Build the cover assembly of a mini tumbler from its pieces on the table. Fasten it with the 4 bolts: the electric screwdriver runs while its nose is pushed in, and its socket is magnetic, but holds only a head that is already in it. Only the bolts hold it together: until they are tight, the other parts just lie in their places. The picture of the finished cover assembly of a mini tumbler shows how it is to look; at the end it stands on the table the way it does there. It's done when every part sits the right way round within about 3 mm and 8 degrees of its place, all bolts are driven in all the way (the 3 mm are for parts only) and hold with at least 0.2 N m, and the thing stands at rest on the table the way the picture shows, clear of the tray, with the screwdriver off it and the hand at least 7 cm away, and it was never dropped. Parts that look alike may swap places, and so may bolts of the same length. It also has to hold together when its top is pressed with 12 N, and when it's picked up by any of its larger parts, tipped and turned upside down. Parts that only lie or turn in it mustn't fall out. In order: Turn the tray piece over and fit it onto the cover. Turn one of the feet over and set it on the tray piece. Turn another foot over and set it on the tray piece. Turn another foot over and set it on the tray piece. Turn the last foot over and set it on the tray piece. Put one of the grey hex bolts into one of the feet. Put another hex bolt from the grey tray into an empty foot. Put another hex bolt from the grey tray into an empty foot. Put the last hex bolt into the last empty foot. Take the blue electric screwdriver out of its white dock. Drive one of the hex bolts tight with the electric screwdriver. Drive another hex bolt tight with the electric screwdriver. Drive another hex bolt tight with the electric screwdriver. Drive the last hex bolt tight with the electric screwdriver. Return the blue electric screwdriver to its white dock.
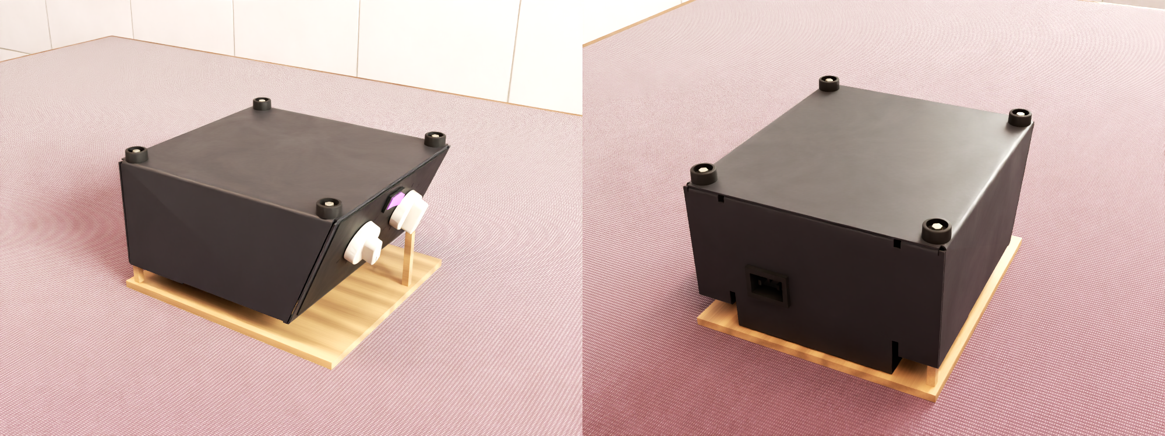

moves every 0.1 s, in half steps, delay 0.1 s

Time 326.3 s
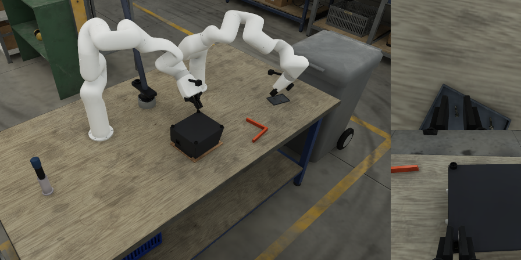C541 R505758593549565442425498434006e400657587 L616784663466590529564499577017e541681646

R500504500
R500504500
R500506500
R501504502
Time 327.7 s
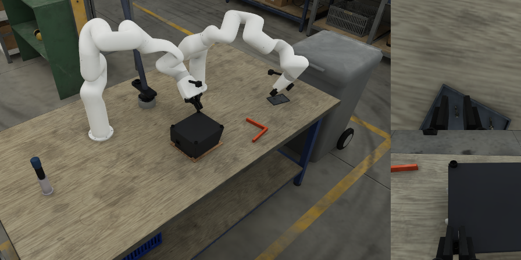C541 R505759593549565442425498434006e401657587 L616784663466590529564499577017e541681646

hold
hold
hold
R498504501
R496504501
R496504499
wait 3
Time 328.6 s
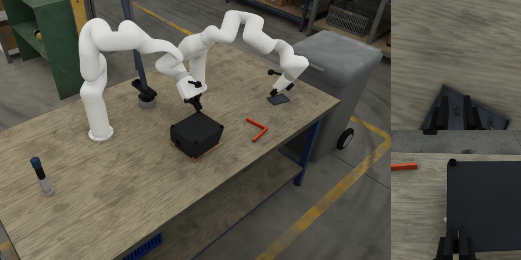C541 R504759593549565442425498434006e401657587 L616784663466590529564499577017e541681646

R500500500
hold
R498502501
R500504500
hold
R502504501
hold
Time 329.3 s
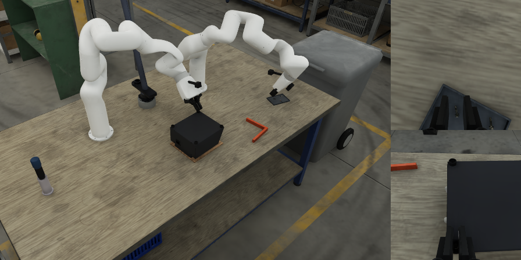C541 R504760593549565442425498434006e401657587 L616784663466590529564499577017e541681646

R501504502
hold
hold
hold
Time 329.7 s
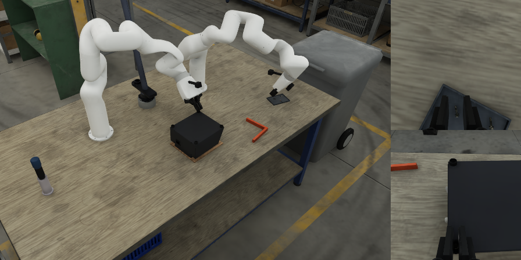C541 R505760593549565442425498434006e401657587 L616784663466590529564499577017e541681646

hold
hold
hold
hold
hold
hold
hold
hold
hold
hold
hold
hold
hold
hold
hold
hold
hold
hold
hold
R500502500
hold
hold
hold
hold
hold
R499502498
hold
hold
R500502500
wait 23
L500500500500500500492
L500504500
L500508500
L498512501
L501512502
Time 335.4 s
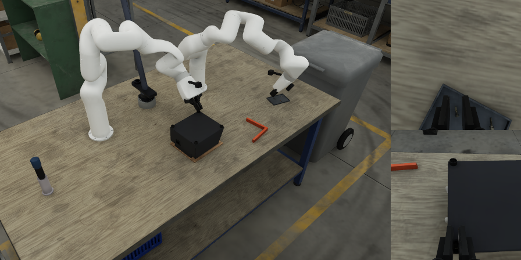C541 R505760593549565442425498434006e401657587 L616785663466590529564499577009e541682645

L501512502
L501514502
L499512498
L498508501
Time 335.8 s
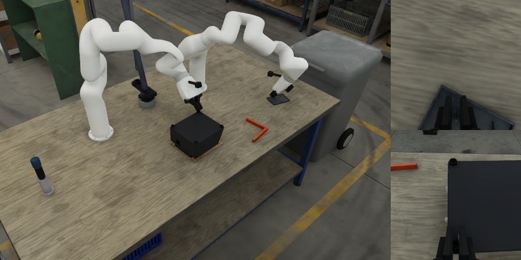C541 R505760593549565442425498434006e401657587 L616788663466590529564499577009e542683645

L499504498
L500504500
L499506498
hold
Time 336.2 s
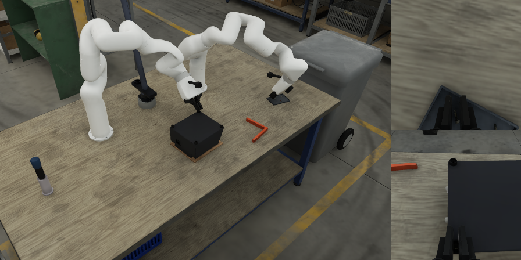C541 R505760593549565442425498434006e401657587 L616789663466590529564499577009e542684645

L499504498
hold
L502504499
L502504499
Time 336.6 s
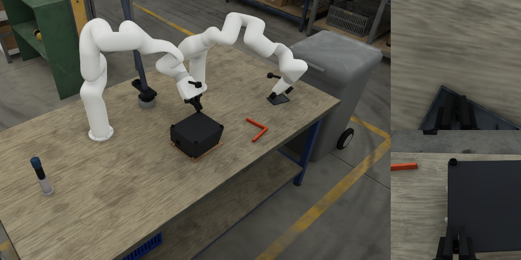C541 R505760593549565442425498434006e401657587 L616789663466590529564499577009e542684644

R500500500 L500500500
hold
hold
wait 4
R500500500500500500515 L500500500500500500491
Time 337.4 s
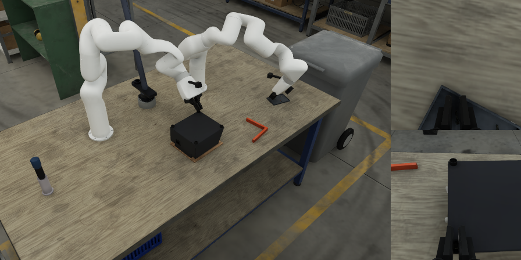C541 R505760593549565442425498434006e401657587 L616789663466590529564499577009e542684644

R500500500500500500508
hold
hold
hold
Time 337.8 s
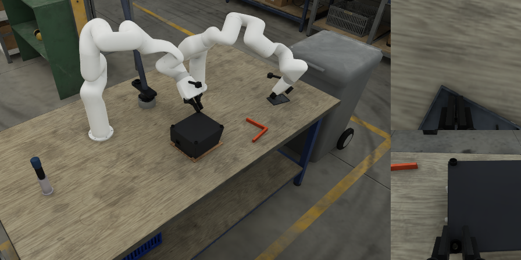C541 R505760593549565442425498434014e401657587 L616789663466590529564499577002e542684644

hold
hold
hold
hold
hold
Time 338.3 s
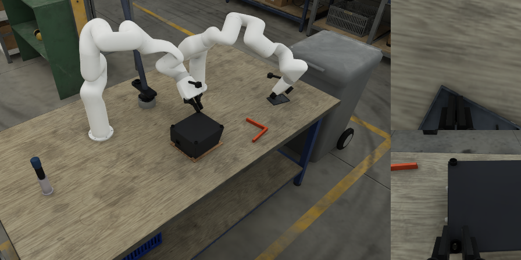C541 R505760593549565442425498434014e401657587 L616789663466590529564499577002e542684644

hold
hold
hold
hold
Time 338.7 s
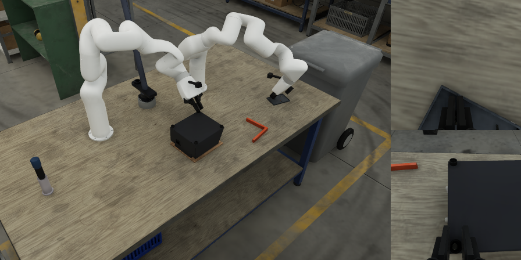C541 R505760593549565442425498434014e401657587 L616789663466590529564499577002e542684644

hold
hold
hold
hold
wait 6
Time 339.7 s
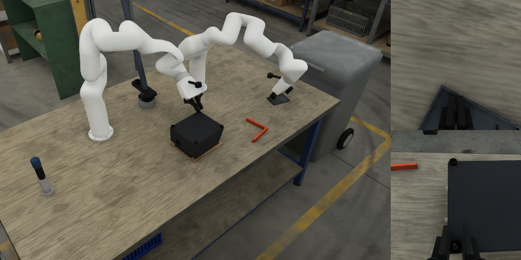C541 R505760593549565442425498434014e401657587 L616789663466590529564499577002e542684644

hold
hold
hold
hold
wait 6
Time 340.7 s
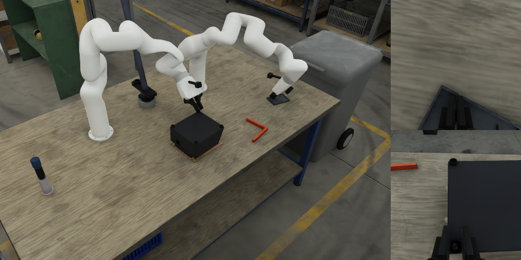C541 R505760593549565442425498434014e401657587 L616789663466590529564499577002e542684644

hold
hold
hold
hold
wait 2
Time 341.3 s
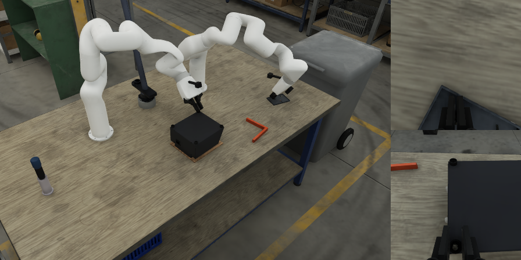C541 R505760593549565442425498434014e401657587 L616789663466590529564499577002e542684644

hold
hold
hold
hold
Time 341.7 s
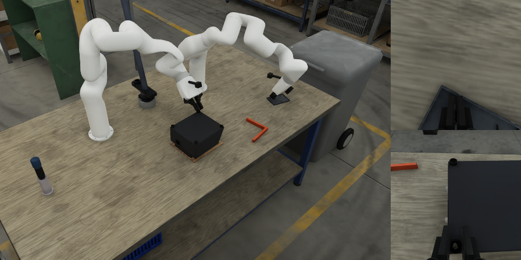C541 R505760593549565442425498434014e401657587 L616789663466590529564499577002e542684644

hold
R500496500 L500496500
R498492501 L500492500
R502482499499498498500 L496482495499506502500
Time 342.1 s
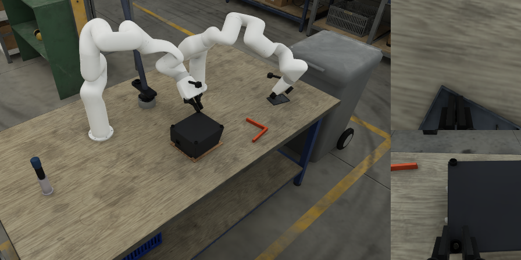C541 R505759593549565442425498434014e401657587 L616789663466590529564499577002e542683645

R506474498499496498500 L486474487495514505500
R518462497496492495500 L472464472491526511500
R528454496494488491505 L455456463483540515500
R537450498491482488500 L440456448479552520500
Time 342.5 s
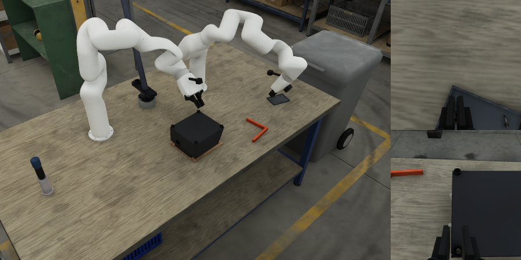C541 R508753593554562444428499430014e397656587 L611782658466589528576508565002e537678647

R546444500489478484503 L429458437476562525500
R551446505489474482500 L423462432476566527500
R554446506487474483500 L422460434474568528500
R549448505487476483500 L423460438472566528500
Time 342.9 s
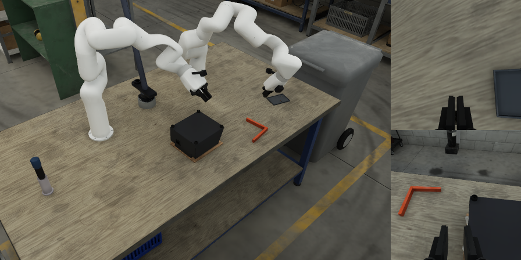C541 R519740594572549451443501418017e395655586 L594773643463588528593534515002e528668653

R543456505488480485500 L424462440472566528500
R531470500491484488500 L425466439472564526500
R525476499495488491500 L427464437470564527500
R512488499 L425464438470564527500
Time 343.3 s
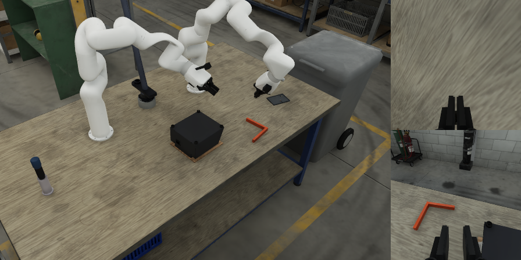C541 R525734594579541455451500413017e396656586 L581766632461588528584547471002e523663660

R506494500499498498500 L427464437470562527500
R501500502 L424464436468564527500
L425468438471562529500
L425466438468562527500
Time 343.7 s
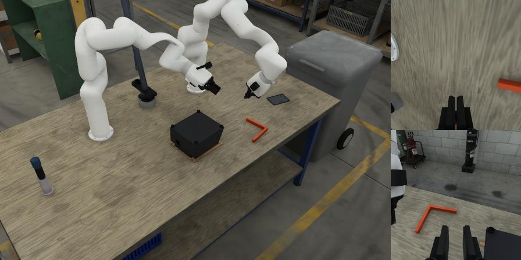C541 R525734594580541456452500413017e396656586 L564758617457586527546547425002e519660663

L421464437468564527500
L421460439466562528500
L421460439466562528500
L426462443466560528500
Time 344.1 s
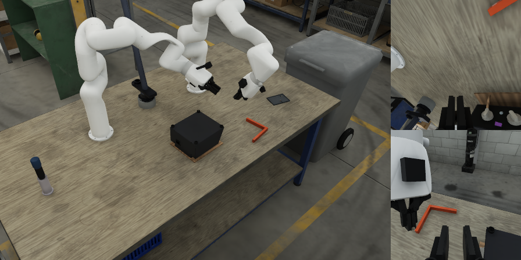C541 R525734594580541456452500413017e396656586 L549751604453584527500530405002e516659664

L426462443466562528500
L433466446468558527500
L438472448471550524500
L452482461478538518500
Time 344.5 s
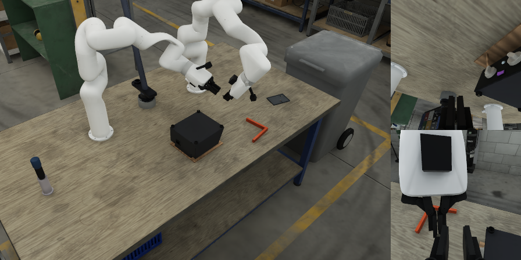C541 R525734594580541456452500413017e396656586 L535744592450582527459505409002e515660662

L465486470483526513500
L483494484489514507500
hold
hold
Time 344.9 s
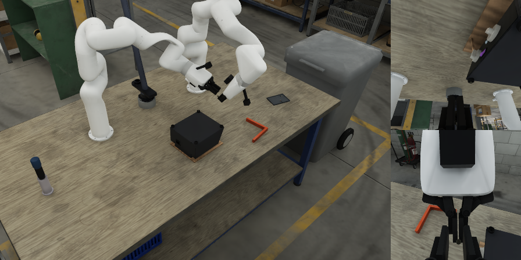C541 R525734594580541456452500413017e396656586 L532743589449582527451498413002e515661661

hold
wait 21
R500500500500500500503
R501502498500500500503
R503506497500500500496
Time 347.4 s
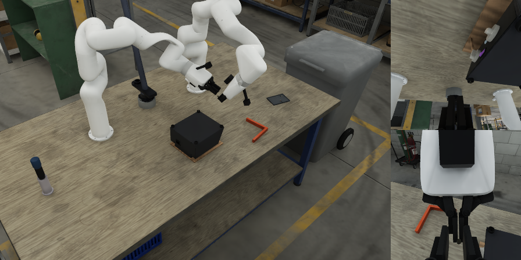C541 R525734594580541456452500413018e396656586 L532743589449582526451498413002e515661661

R506512492
R508516492
R506514492
R505508496
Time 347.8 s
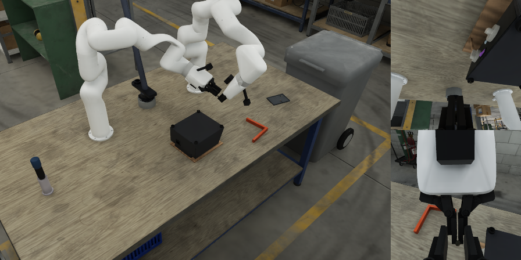C541 R527736593580541456452500413020e398656585 L532743589449582526451498413002e515661661

R504502499
hold
hold
R500500500500500500487
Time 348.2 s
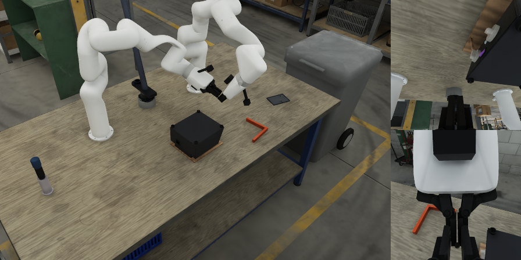C541 R527737593580541456452500413013e399656585 L532743589449582526451498413002e515661661

hold
hold
hold
hold
